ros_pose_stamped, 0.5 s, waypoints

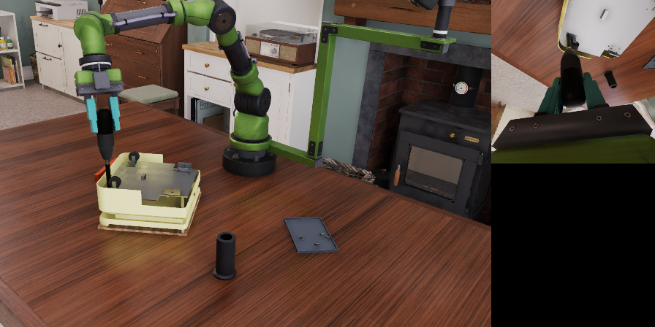R 505 -3 1006, 14 36 -92, -92 39 1, 37. Camera 1057 870 1362, -70 -59 -40, -66 75 5
pose: {position: {x: 0.5046, y: -0.0032, z: 1.0062}, orientation: {x: -0.542, y: 0.817, z: 0.111, w: 0.160}}
gripper: {position: 0.0367}

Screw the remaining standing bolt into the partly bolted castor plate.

pose: {position: {x: 0.5040, y: -0.0075, z: 1.0059}, orientation: {x: -0.542, y: 0.816, z: 0.115, w: 0.164}}
gripper: {position: 0.0275}
